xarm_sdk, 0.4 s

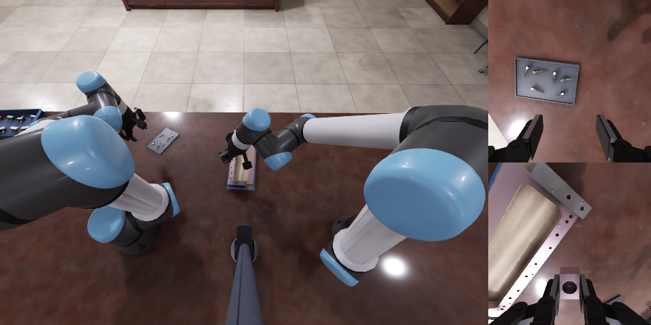R 346 69 119, 7 38 -92, -56 78 28, 21. L 457 460 145, 9 -6 -99, -91 41 -11, 62. Camera -94 0 847, 50 0 -87, 1 -100 0
right.set_servo_cartesian([345.5, 68.6, 119.1, 163.3, 15.6, -149.2])
right.set_gripper_position(211)
left.set_servo_cartesian([456.9, 459.9, 144.6, -173.7, -0.8, -114.4])
left.set_gripper_position(622)

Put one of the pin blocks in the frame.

right.set_servo_cartesian([312.5, 61.3, 97.1, 174.7, 1.3, -174.6])
right.set_gripper_position(3)
left.set_servo_cartesian([445.4, 554.4, 120.6, -172.9, 14.2, -113.0])
